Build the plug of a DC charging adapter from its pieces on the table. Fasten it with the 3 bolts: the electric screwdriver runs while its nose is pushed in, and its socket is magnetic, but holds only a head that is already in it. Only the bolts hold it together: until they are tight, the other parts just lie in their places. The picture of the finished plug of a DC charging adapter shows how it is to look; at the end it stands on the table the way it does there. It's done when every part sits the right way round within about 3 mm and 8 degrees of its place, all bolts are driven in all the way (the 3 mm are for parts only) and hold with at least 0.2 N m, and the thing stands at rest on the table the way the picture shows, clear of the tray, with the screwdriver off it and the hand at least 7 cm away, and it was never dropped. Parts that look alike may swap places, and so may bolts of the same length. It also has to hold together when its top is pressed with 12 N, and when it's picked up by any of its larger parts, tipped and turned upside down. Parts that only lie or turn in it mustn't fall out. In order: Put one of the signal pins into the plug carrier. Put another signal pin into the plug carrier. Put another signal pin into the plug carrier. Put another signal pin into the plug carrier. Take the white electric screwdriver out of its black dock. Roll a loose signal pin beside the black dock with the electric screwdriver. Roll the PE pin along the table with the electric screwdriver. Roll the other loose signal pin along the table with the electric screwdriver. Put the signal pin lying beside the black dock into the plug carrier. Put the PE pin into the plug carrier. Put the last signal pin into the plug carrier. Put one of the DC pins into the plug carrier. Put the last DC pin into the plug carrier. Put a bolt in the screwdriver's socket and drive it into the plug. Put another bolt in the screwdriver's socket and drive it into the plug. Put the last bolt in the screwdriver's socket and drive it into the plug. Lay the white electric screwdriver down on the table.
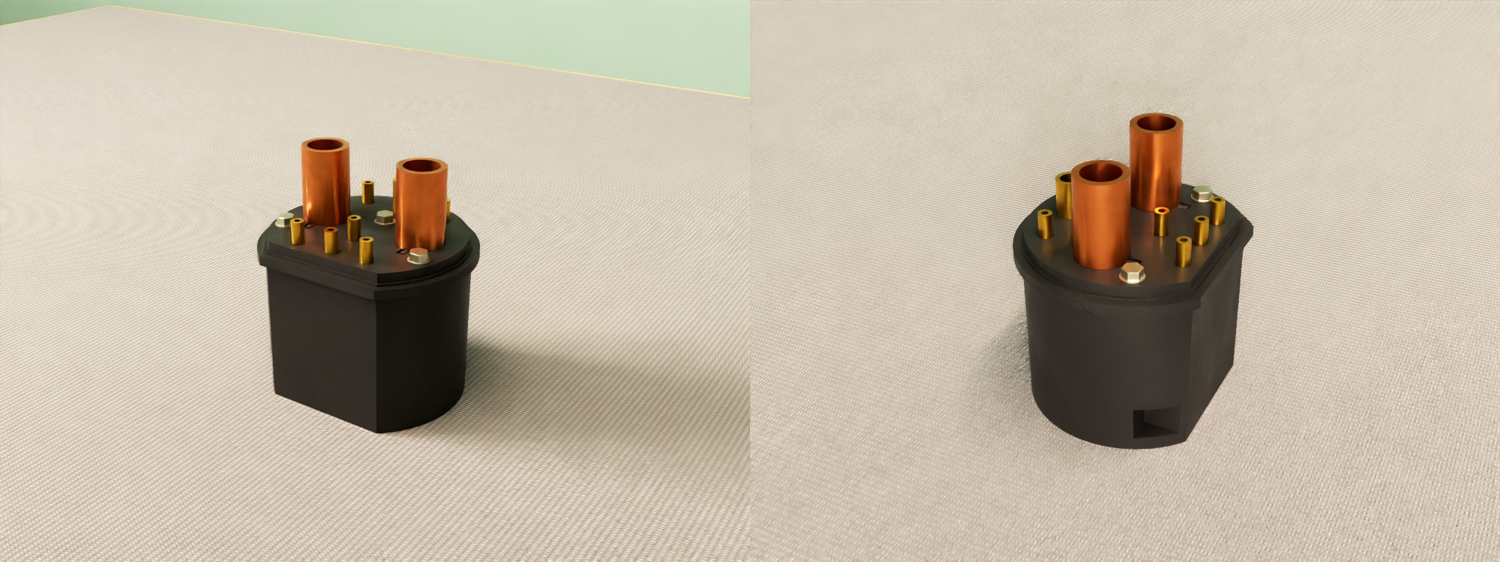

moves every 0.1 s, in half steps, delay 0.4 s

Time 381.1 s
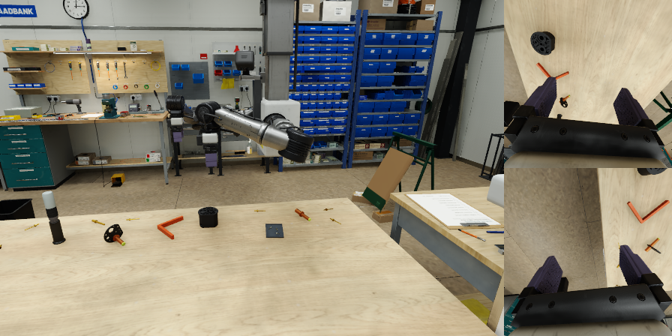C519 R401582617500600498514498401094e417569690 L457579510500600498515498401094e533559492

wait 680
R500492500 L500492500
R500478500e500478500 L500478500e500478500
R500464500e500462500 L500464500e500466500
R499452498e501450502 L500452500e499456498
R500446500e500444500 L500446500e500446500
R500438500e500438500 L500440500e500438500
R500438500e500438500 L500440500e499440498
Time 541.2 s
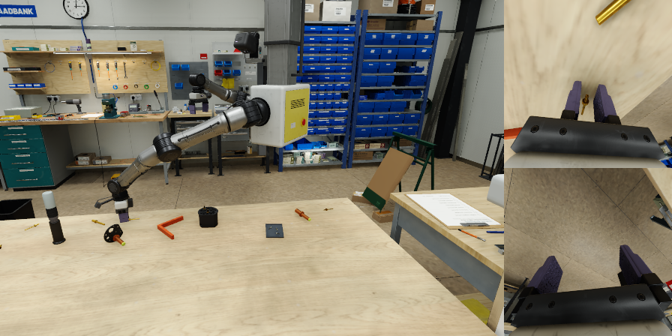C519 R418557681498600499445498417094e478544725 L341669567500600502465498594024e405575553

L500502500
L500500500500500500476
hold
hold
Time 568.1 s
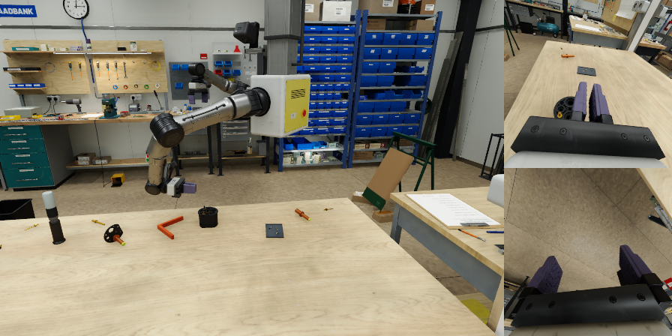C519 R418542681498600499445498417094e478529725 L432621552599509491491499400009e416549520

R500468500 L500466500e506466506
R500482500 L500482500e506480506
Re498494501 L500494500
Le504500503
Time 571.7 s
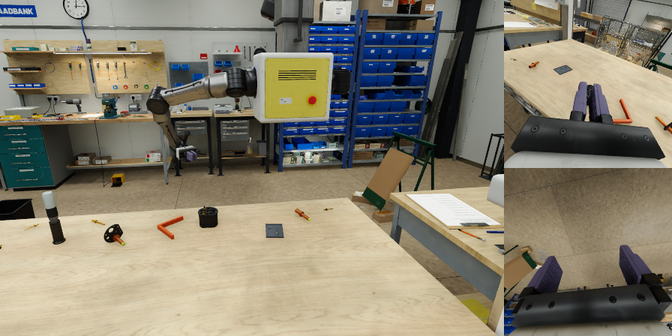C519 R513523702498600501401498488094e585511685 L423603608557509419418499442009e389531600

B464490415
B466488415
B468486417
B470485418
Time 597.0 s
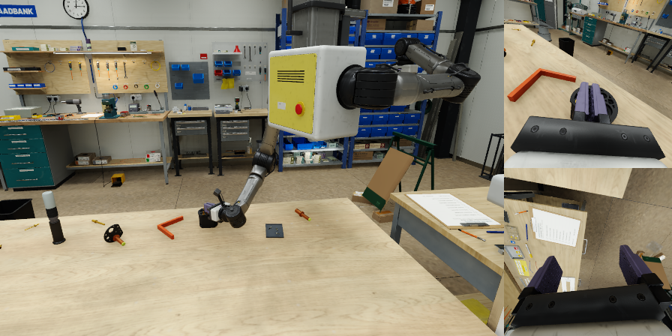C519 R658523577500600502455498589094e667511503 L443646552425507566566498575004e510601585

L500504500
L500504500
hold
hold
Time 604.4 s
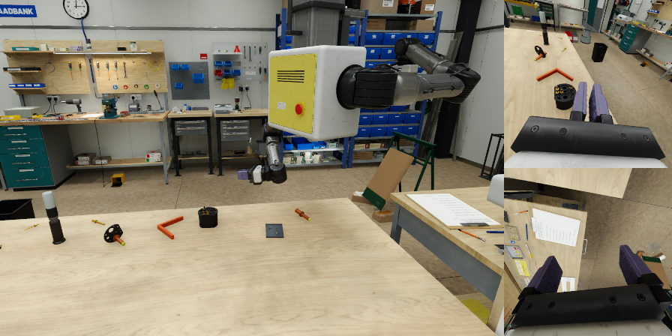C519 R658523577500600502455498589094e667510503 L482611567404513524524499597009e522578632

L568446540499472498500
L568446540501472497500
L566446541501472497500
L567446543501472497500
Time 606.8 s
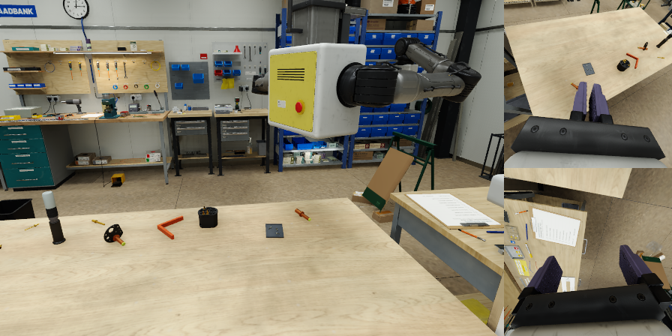C519 R658523577500600502455498589094e667510503 L574551618462552424410498543009e509517658

L560488526525470495500
L559490527524470498500
L559492527524472498500e526488506
L559494527525472500500
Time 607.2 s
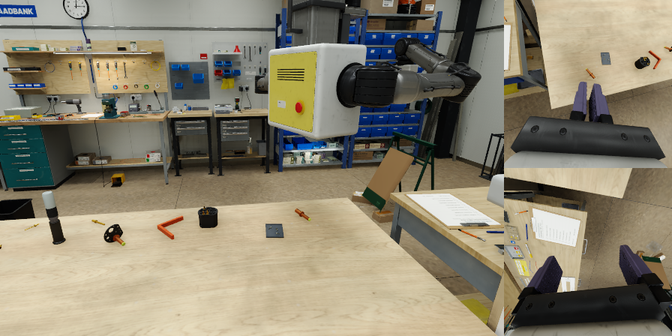C519 R658523577500600502455498589094e667510503 L587548624482566427402497521009e512516658

L557494528523470501500
L557494528524470502500
L557494528525472504500
L556492526524472505500
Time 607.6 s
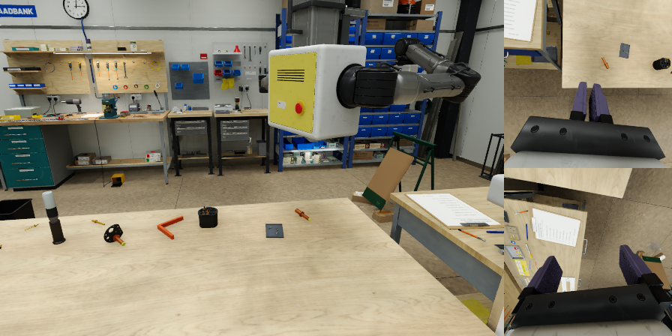C519 R658524577500600502455498589094e667510503 L600546630499579438400497499009e518515659

L554492527524470505500
L552492528524470507500
L552494528524472510500
L554492527522472511500e557480496
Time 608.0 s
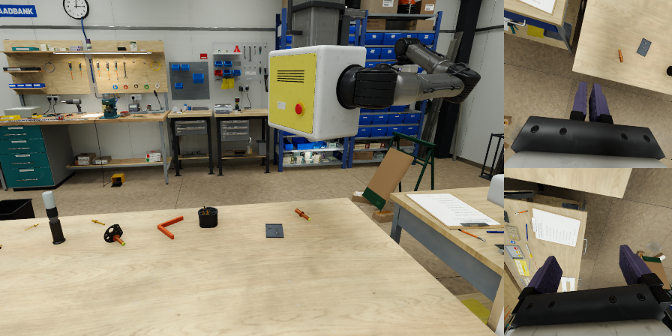C519 R658523577500600502455498589094e667510503 L612544636508589454403497477009e526514660

L552492528520472512500
L553492530520470512500
L552494528521470513500
L551490526519472514500
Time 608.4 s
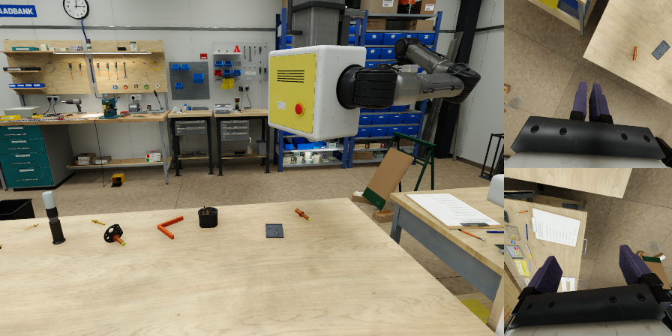C519 R658523577500600502455498589094e667510503 L624543642511596473410497456009e536512660

L548490524518474515500
L536494519513480511500
L522496511508486507500
L508498507505494504500
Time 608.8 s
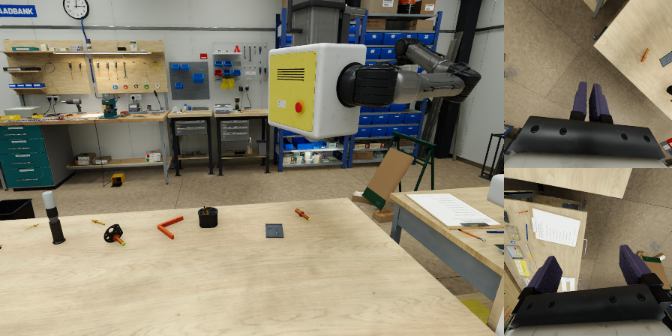C519 R658524577500600502455498589094e667510503 L635541647505599489423497437009e550508658

hold
L500500500
hold
hold
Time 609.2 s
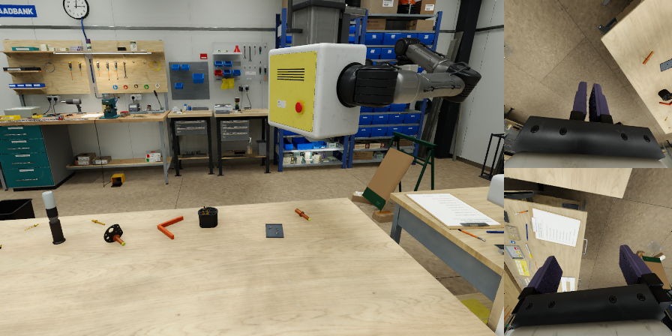C519 R658523577500600502455498589094e667510503 L642539651499600498432498426009e561505654

hold
B500500501
B500500505
B500501511
B500501518
B501502524
B501502530
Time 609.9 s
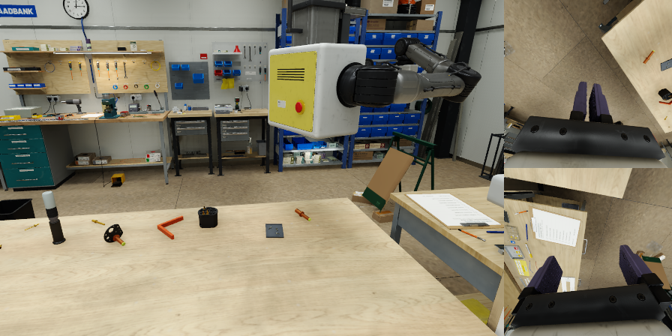C519 R658523577500600502455498589094e667510503 L642539651498600498432498427009e562505654

B501502536
B501503541
B501504547
B502504552
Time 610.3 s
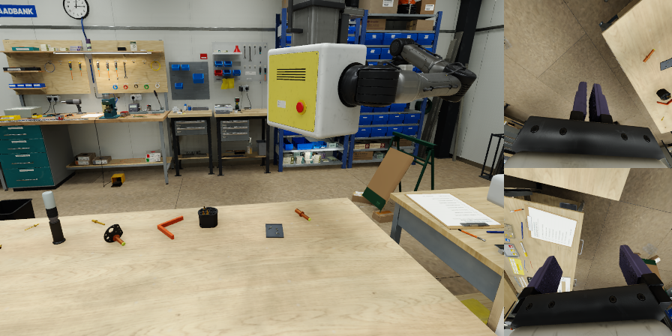C519 R654523583500600502450498587094e667510510 L635539656499600498436498423009e554505655

B503504557
B503504561
B503505566
B503505570
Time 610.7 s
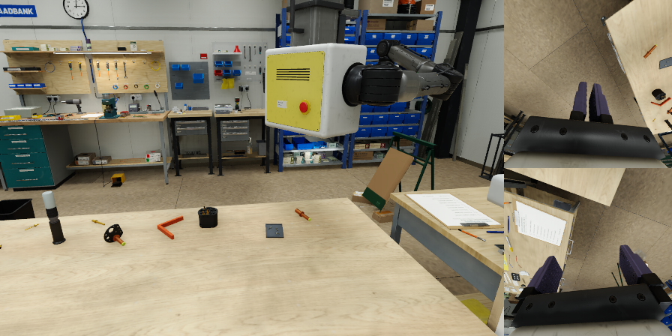C519 R644523597500600502440498580094e666510525 L616539667499600498446498416009e536505656

B504505573
B505505576
B506505579
B506505581
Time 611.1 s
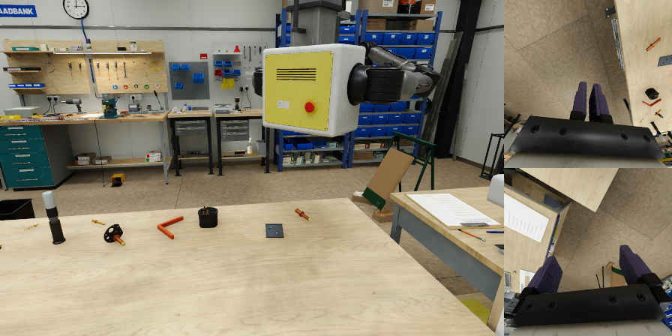C519 R627523616499600501427498568094e661510549 L586539679499600498462498408009e510505654

B506505583
B507505584
B508505585
B508504586
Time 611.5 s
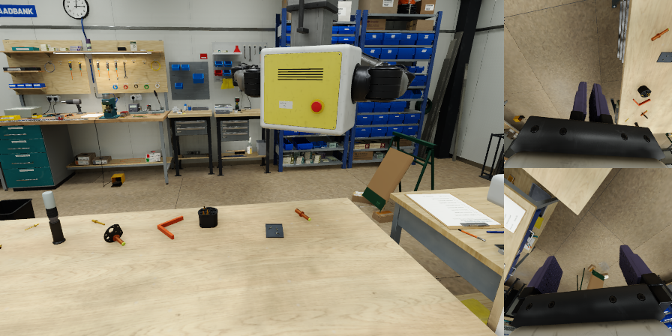C519 R601523635499600501413498549094e649510578 L547539687500600498484498401009e478505645

B508503586
B508503585
B509502584
B508501583
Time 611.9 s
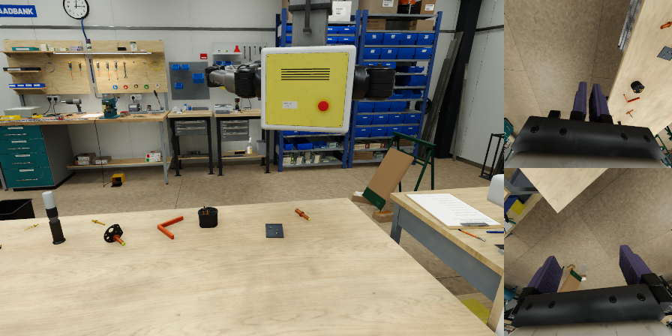C519 R569523648499600501403499526094e630510605 L504539686500600498509498400009e447505628

B508501581
B508501578
B507501575
B506500572
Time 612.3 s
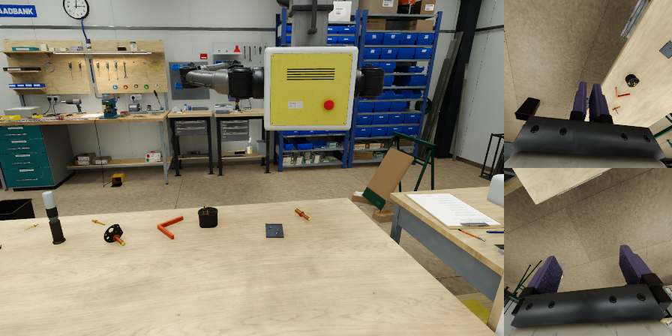C519 R535523654498600501400498500094e605510628 L462539673501600498535498406009e423505603

B506499569
B506499564
B505499560
B504499556
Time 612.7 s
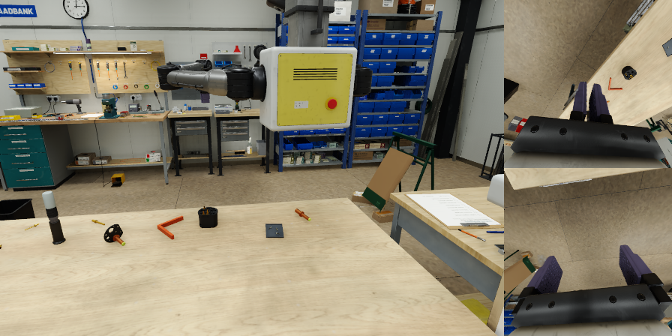C519 R504523651498600500403499477094e578510642 L429539653501600498556498417009e407505575

B504499551
B503499546
B503499540
B502499534
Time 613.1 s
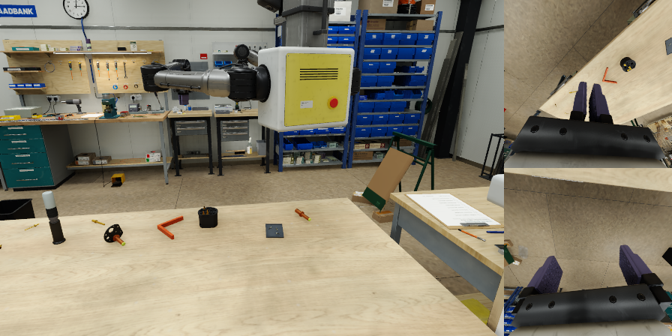C519 R480523644498600500409498458094e555510649 L406539630502600499571498430009e400505550

B502499528
B501499522
B501499516
B501500509
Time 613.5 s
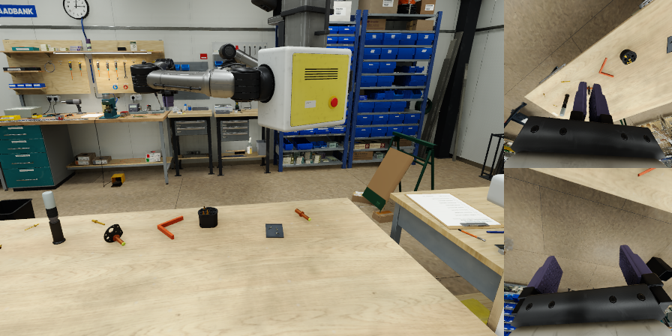C519 R465523635498600500416498446094e537510651 L393539611502600499580498440009e398505531

hold
hold
hold
hold
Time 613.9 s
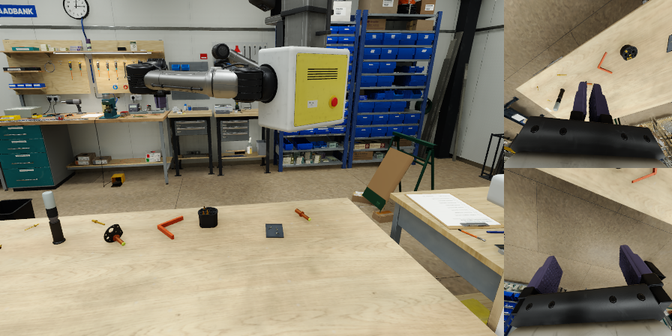C519 R458523630498600500420498440094e529510651 L388539601502600499584498446009e399505521

hold
hold
hold
hold
